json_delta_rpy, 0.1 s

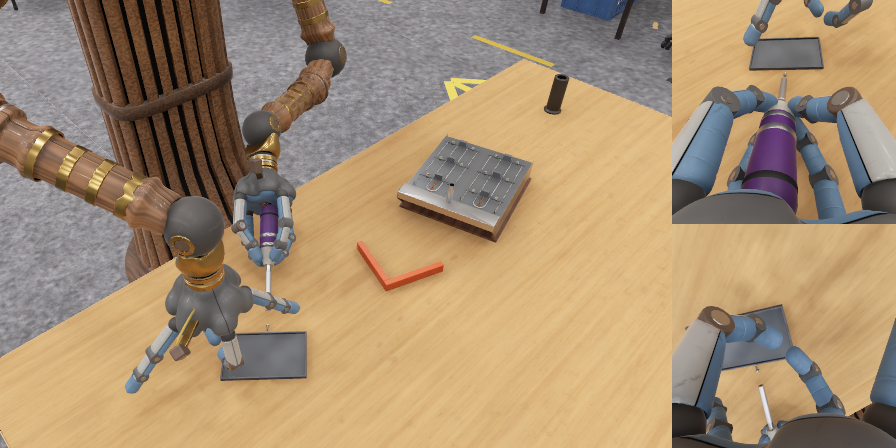R 713 -404 818, -1 0 -100, -98 18 1, 13, tips 0 -16 163, 146 0 158, 0 16 163, -143 0 160. L 598 -213 821, 70 -56 -45, -23 -77 59, 18, tips 0 19 176, 24 0 178, 1 -18 177, -15 0 177. Base. Camera 1260 -660 1630, -53 51 -68, 69 72 0

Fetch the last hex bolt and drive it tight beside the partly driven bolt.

{"left": {"position": {"x": -0.1, "y": -0.1, "z": -0.3}, "grip": 0.01}}
